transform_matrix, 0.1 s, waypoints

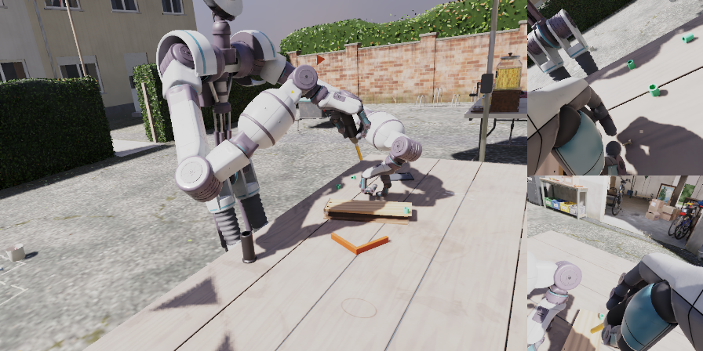R 555 14 1098, -2 37 -93, 98 18 6, 25, tips 23 36 153, 33 79 153, 8 82 153. L 540 238 780, -6 4 -100, 99 15 -5, 1, tips 24 -43 133, 27 -74 136, 9 -54 93. Base. Camera 1056 -1065 1352, -61 73 -31, 78 61 -11
right matrix: -0.193 0.981 -0.015 0.555 0.909 0.185 0.373 0.014 0.369 0.058 -0.928 1.098; gripper: 0.025; thumb: 0.023 0.036 0.153; index: 0.033 0.079 0.153; middle: 0.008 0.082 0.153
left matrix: -0.147 0.988 -0.055 0.540 0.988 0.150 0.039 0.238 0.047 -0.049 -0.998 0.780; gripper: 0.001; thumb: 0.024 -0.043 0.133; index: 0.027 -0.074 0.136; middle: 0.009 -0.054 0.093
base: 0.000 0.000 0.000

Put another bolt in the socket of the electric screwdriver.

right matrix: -0.191 0.981 -0.017 0.555 0.906 0.183 0.383 0.014 0.379 0.058 -0.924 1.099; gripper: 0.009; thumb: 0.025 0.062 0.144; index: 0.032 0.069 0.150; middle: 0.008 0.069 0.148
left matrix: -0.095 0.994 -0.053 0.537 0.994 0.098 0.042 0.245 0.047 -0.049 -0.998 0.762; thumb: 0.024 -0.042 0.133; middle: 0.009 -0.054 0.092
